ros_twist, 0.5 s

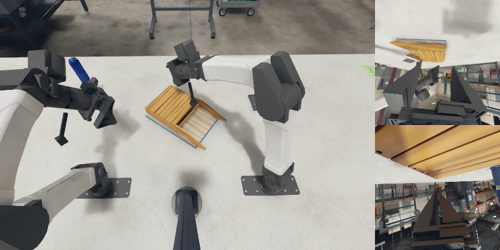R 489 43 858, 63 50 -60, -63 78 -1, 6. L 247 256 940, 45 -48 -75, 76 65 3, 70. Camera -90 -1 1392, 55 -1 -84, -2 -100 0

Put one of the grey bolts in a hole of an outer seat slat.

right_twist: {linear: {x: 0.005, y: 0.006, z: -0.021}, angular: {x: 0.02, y: 0.03, z: -0.02}}
right_gripper: {position: 0.000}
left_twist: {linear: {x: 0.000, y: 0.000, z: 0.000}, angular: {x: 0.00, y: 0.00, z: 0.00}}
left_gripper: {position: 0.070}
